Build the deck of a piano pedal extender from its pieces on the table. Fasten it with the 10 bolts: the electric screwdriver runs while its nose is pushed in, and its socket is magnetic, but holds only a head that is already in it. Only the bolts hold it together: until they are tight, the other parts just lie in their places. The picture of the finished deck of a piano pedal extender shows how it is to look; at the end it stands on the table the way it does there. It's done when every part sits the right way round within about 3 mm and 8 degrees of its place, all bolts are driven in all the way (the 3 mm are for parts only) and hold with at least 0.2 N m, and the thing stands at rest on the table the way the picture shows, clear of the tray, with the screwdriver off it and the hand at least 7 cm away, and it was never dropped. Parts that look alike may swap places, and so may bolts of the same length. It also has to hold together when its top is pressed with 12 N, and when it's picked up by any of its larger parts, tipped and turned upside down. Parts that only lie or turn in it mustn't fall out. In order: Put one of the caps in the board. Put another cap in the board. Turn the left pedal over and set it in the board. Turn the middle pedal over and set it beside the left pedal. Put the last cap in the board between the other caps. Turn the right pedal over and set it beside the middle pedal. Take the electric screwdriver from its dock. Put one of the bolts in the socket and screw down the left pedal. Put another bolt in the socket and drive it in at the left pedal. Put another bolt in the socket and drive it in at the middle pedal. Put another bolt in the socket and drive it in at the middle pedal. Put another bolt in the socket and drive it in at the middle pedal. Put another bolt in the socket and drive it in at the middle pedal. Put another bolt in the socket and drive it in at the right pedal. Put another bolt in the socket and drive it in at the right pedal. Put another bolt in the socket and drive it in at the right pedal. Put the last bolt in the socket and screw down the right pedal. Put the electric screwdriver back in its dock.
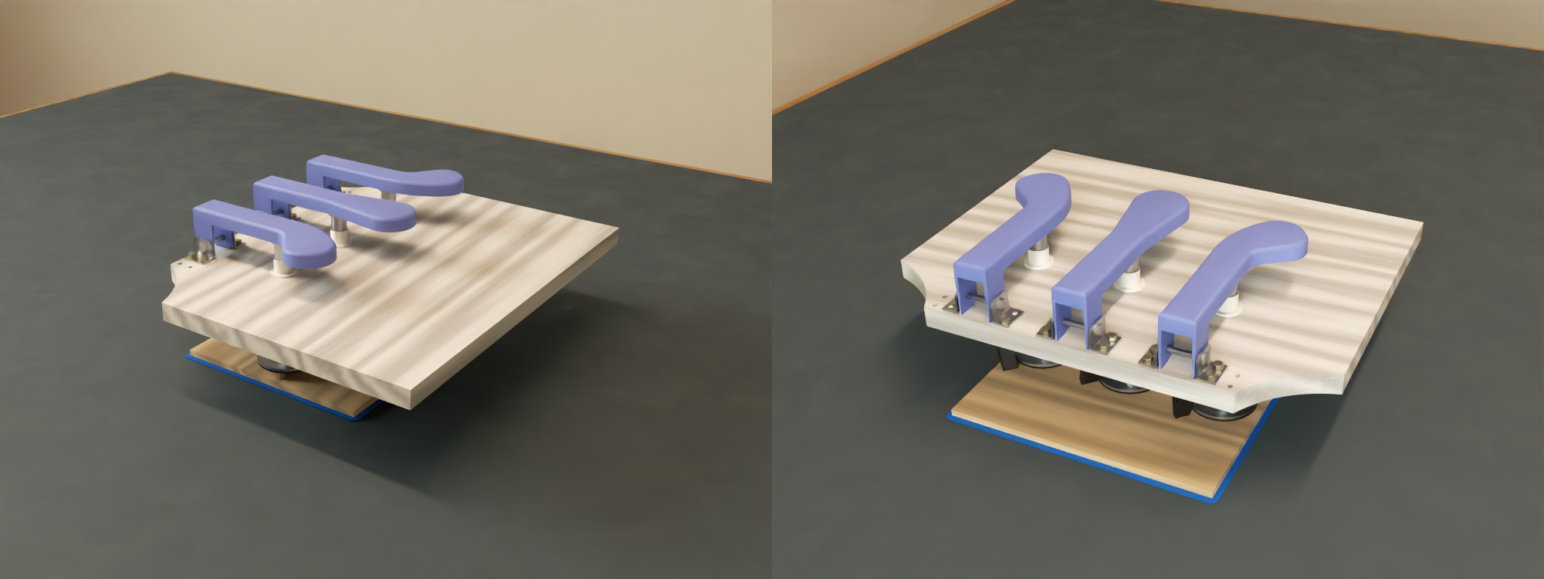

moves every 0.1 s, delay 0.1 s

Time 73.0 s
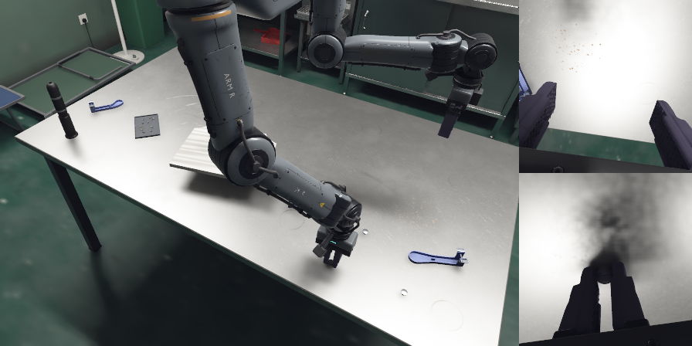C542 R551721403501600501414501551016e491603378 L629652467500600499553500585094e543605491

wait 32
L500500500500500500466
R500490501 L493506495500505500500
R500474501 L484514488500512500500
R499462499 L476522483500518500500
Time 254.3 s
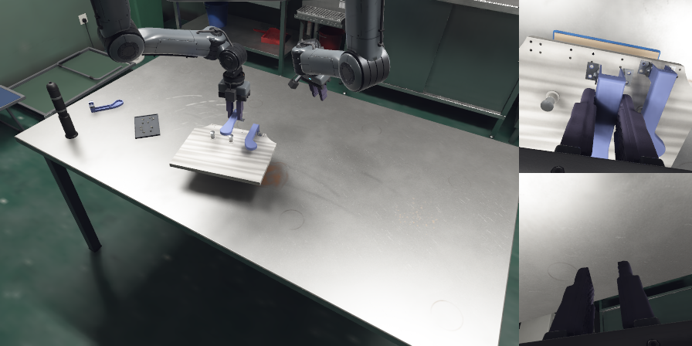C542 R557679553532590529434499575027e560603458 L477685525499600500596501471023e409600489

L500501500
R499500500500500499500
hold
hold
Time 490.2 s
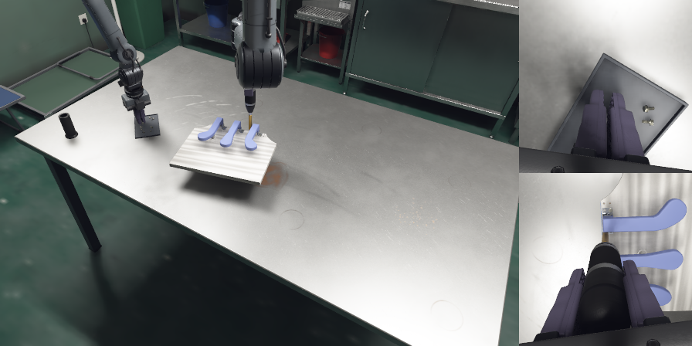C542 R490660529498600501485500401036e499593438 L377722571496600505582500557007e360580564

hold
hold
hold
hold
R500500499
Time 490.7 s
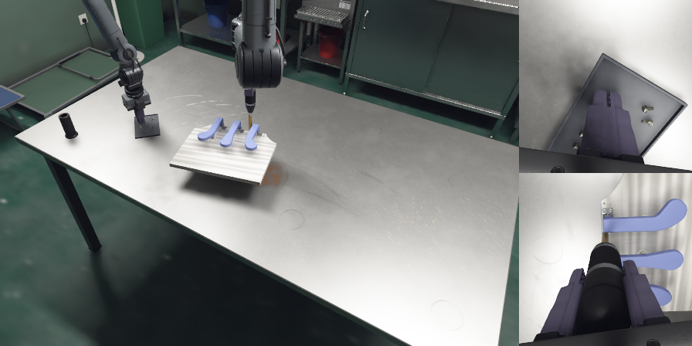C542 R490660529498600501484500401036e498593438 L377722571496600505582500557001e360580564

hold
hold
hold
hold
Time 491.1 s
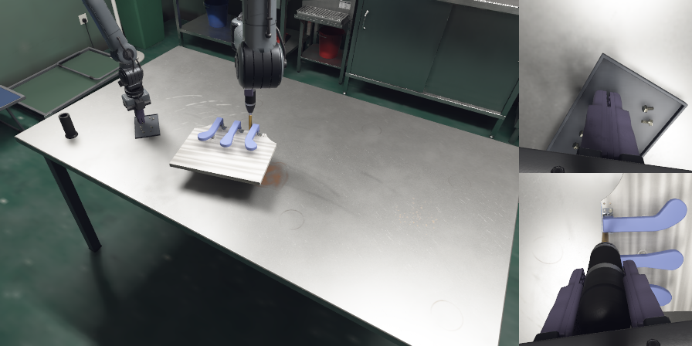C542 R490660528498600501485501401036e498593438 L377722571496600505582500557001e360580564

R500501500
hold
R501501500
hold
R500502499
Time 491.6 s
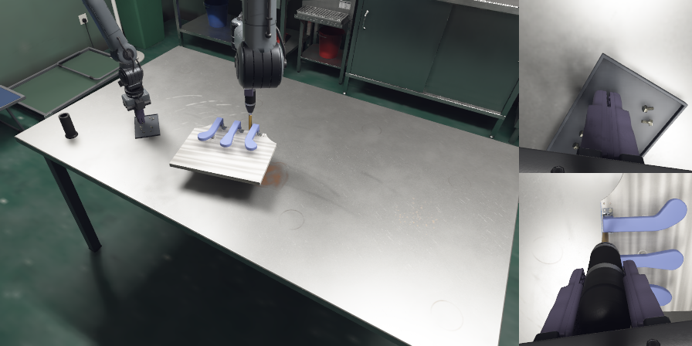C542 R490660529498600501485500401036e498593438 L377722571496600505582500557001e360580564

hold
hold
hold
hold
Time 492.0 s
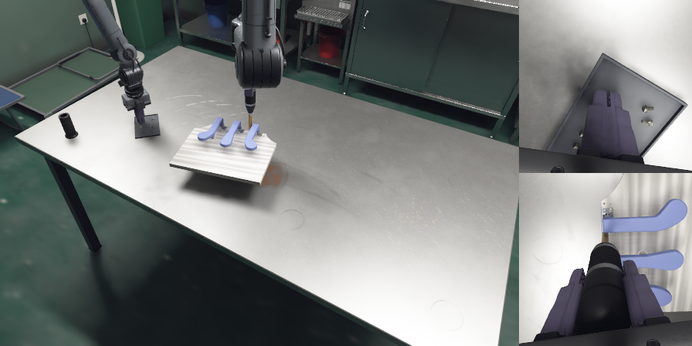C542 R490660528498600501484501401036e498593438 L377722571496600505582500557001e360580564

hold
hold
hold
hold
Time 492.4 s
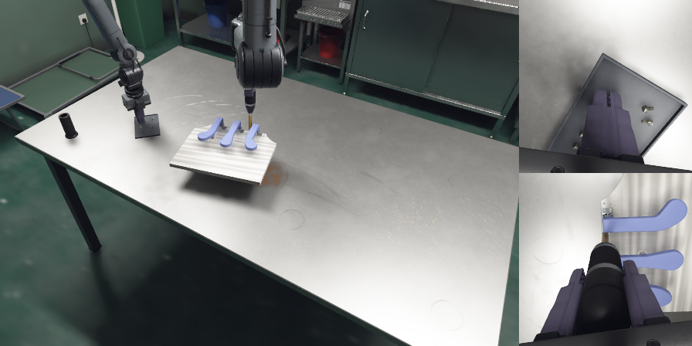C542 R490660529498600501484501401036e499593438 L377722571496600505582500557001e360580564

R501501500
hold
hold
hold
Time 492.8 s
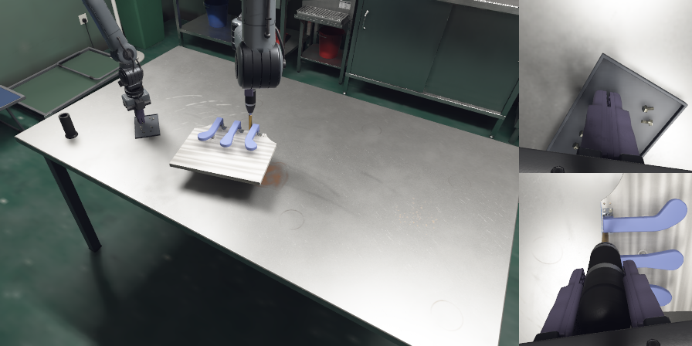C542 R490660529498600501485500401036e498593438 L377722571496600505582500557001e360580564

R500501499
hold
hold
hold
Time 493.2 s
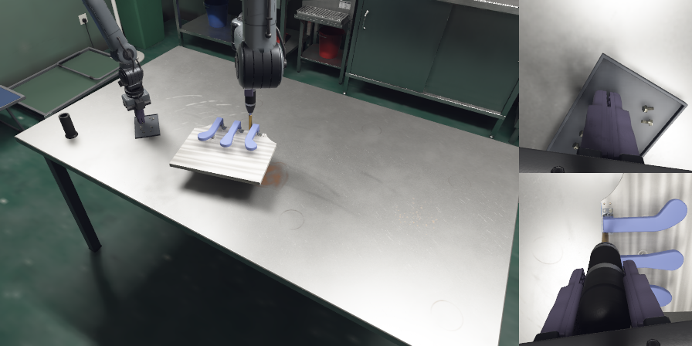C542 R490660529498600501484501401036e499593438 L377722571496600505582500557001e360580564

hold
hold
hold
hold
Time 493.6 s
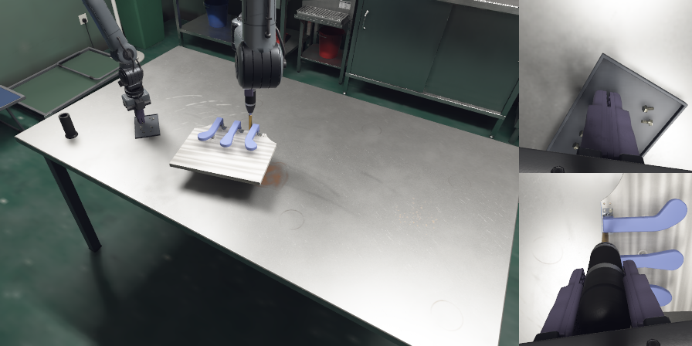C542 R490660529498600501485501401036e498593438 L377722571496600505582500557001e360580564

hold
hold
hold
hold
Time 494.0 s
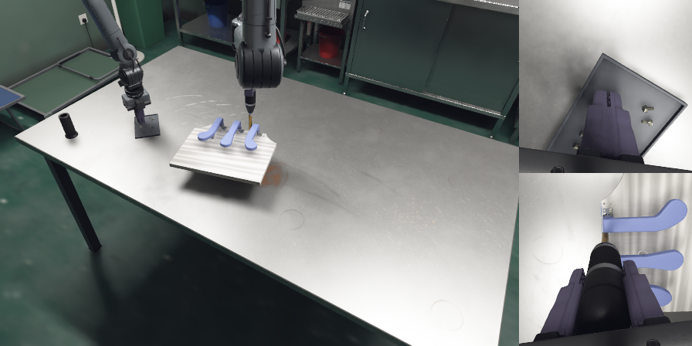C542 R490660529498600501484501401036e498593438 L377722571496600505582500557001e360580564

hold
hold
hold
hold
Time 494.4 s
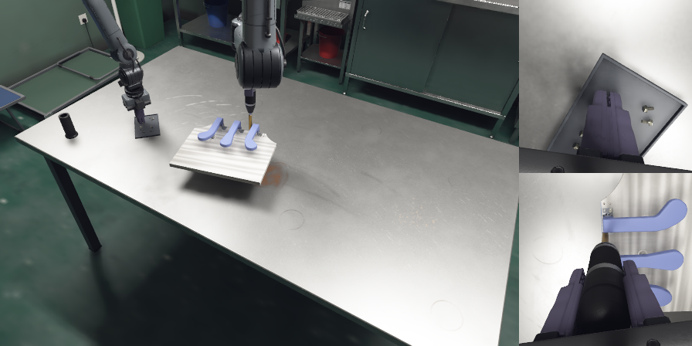C542 R490660529498600501485501401036e498593438 L377722571496600505582500557001e360580564

hold
hold
hold
hold
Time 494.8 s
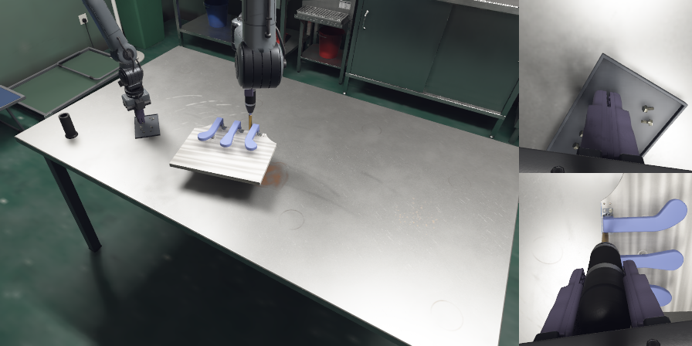C542 R490660528498600501484501401036e498593438 L377722571496600505582500557001e360580564

hold
hold
hold
hold
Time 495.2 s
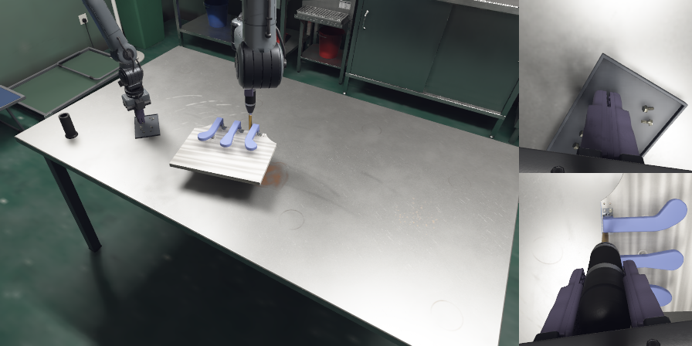C542 R490660529498600501485501401036e498593438 L377722571496600505582500557001e360580564

hold
hold
hold
hold
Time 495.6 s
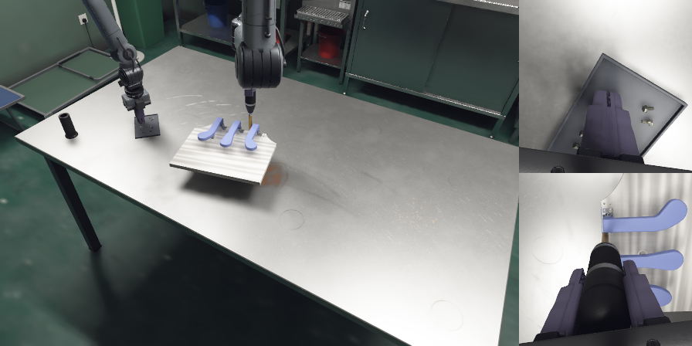C542 R490660528498600501485501401036e498593438 L377722571496600505582500557001e360580564

hold
hold
hold
hold
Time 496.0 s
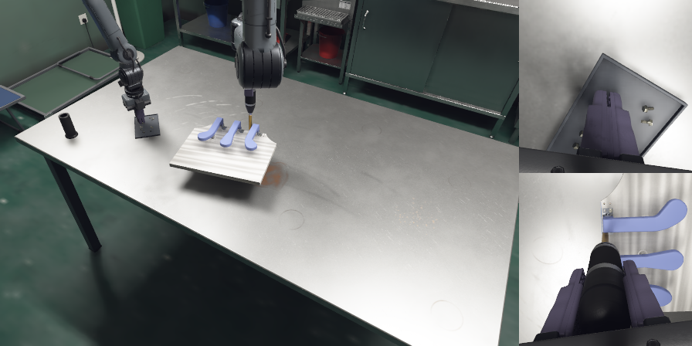C542 R490660529498600501485501401036e498593438 L377722571496600505582500557001e360580564

hold
hold
hold
hold
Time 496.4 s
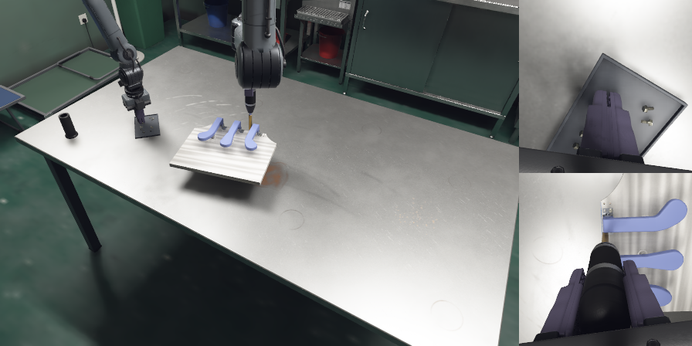C542 R490660528498600501485501401036e498593438 L377722571496600505582500557001e360580564

L500501499
R501501499 L500491499e495492507
R502501498 L501478499500499500500
R502500499 L511470500502494495500
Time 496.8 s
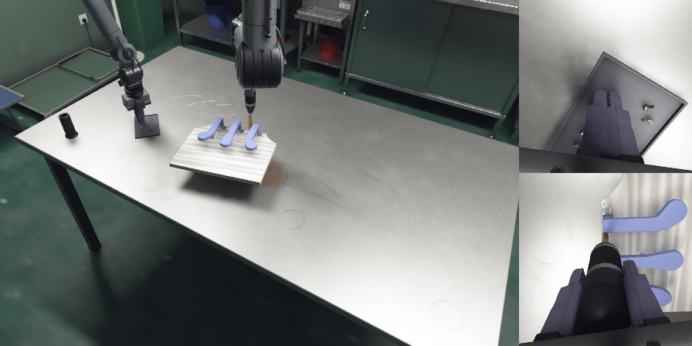C542 R490661528498600501485501401036e496592438 L377719570496600505582500557001e357576567

L525470496504488489500
R500498501499500500500 L538475492505482483500
R498499503 L545480491506479479500
R499499503 L548483492505478477500e489504487
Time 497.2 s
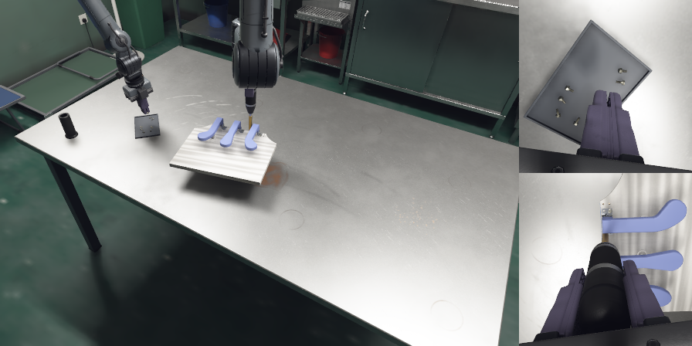C542 R490661528498600501484500401036e498593439 L389707568513598512567483572001e346572566

L548484492503478476500
R500498499 L548484492502479475500
R499499497 L548483491500479475500
R500499497 L548483491498480474500
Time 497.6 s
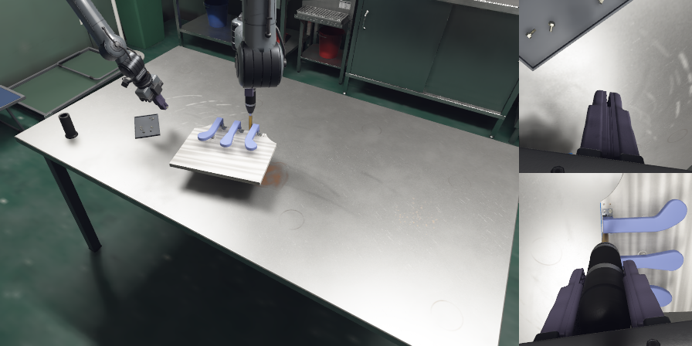C542 R490661529498600500484500401036e498593439 L408701564537590523535463586001e344574561

L548483492497482473500e509518480
R500499500 L546483492496483473500
R502499502 L547482491495484473500
R502499503 L546482489493486472500
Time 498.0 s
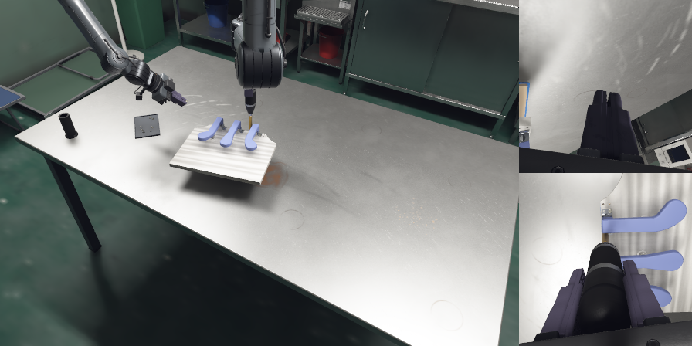C542 R490661528498600501484500401036e498593438 L431693560564569534490464593001e349584549

R501499502 L546481490492487471500e522520474
R500499500 L545481491491489472500
R499499499 L545481491491491473500
L540488496492493479500
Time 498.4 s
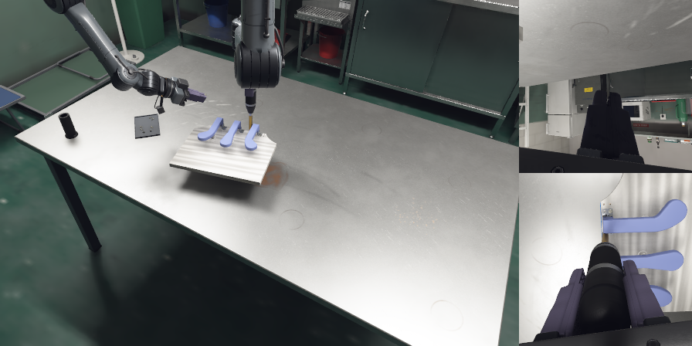C542 R490661529498600500484500401036e498593439 L450686556579546540464483592001e356590541

L535497503495496487500
L529503509498498494500
R499500500 L523506510
L514505507
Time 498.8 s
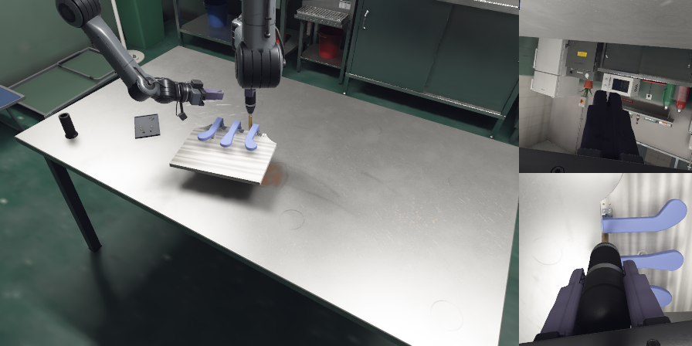C542 R490661529498600501484500401036e498593438 L467684557585531542455500590001e372596532

L505503504
hold
hold
hold
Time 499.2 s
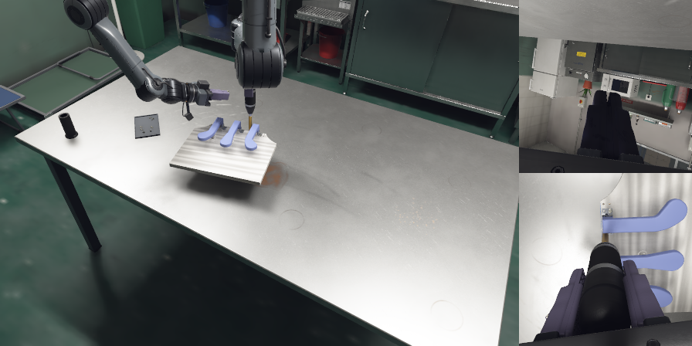C542 R490661528498600501484500401036e499593438 L469685558585531542455500590001e374597532

hold
hold
hold
hold
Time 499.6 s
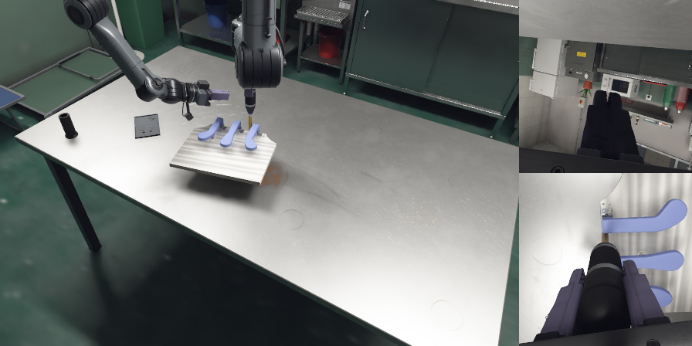C542 R490661528498600501484500401036e499593438 L469685558585531542455500590001e374597532

hold
hold
hold
hold
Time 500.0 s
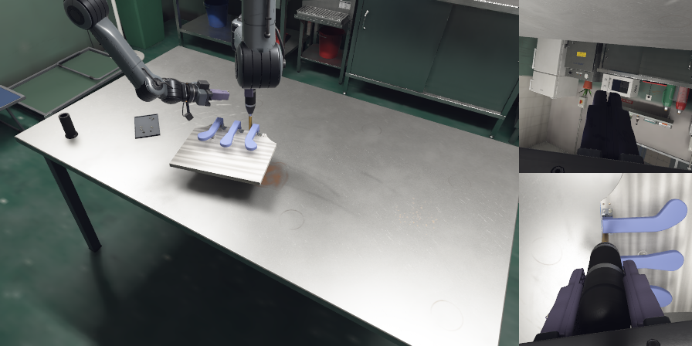C542 R490661528498600501484500401036e498593438 L469685558585531542455500590001e374597532

hold
hold
R500499500
R501500500
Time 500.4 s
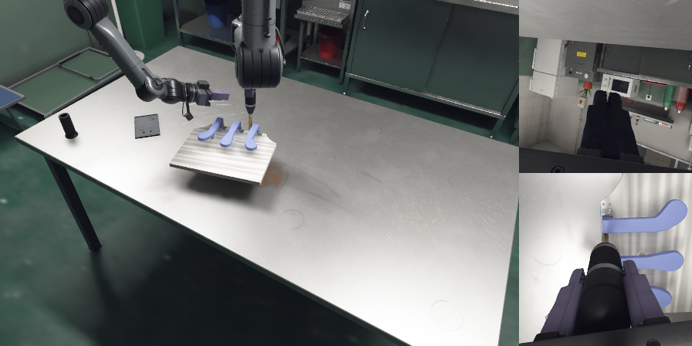C542 R490661528498600501484500401036e498593438 L469685558585531542455500590001e374597532

R500500500
R500500500
R500500500
R500501500
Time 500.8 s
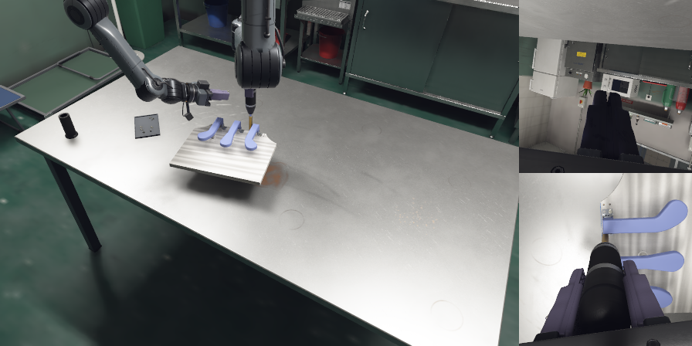C542 R490661528498600501484500401036e498593439 L469685558585531542455500590001e374597532

R500503500
R500504499
R499505499
R499505499
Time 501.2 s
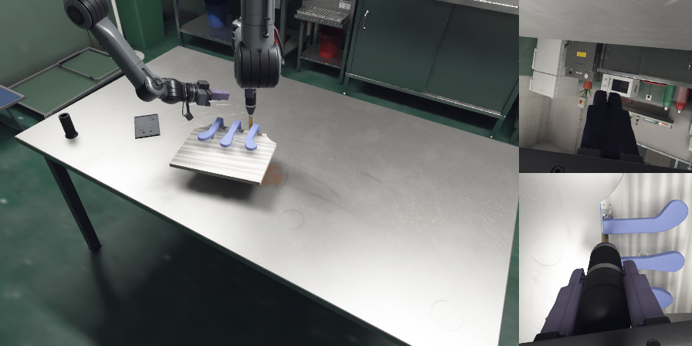C542 R490662528498600500484500401036e497593439 L469685558585531542455500590001e374597532

hold
R500504499
hold
hold
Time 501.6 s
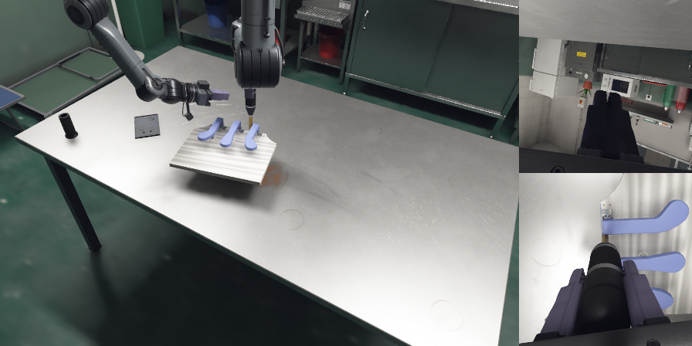C542 R490662528498600500484500401036e497593439 L469685558585531542455500590001e374597532

R500504499
hold
R499504499
R499505499
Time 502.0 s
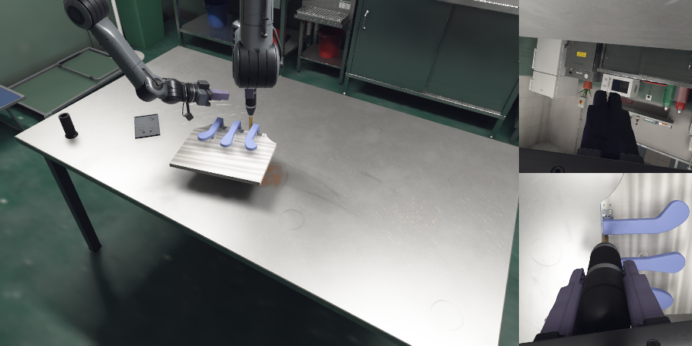C542 R490663529497600500484500401036e496593439 L469685558585531542455500590001e374597532

hold
hold
hold
hold
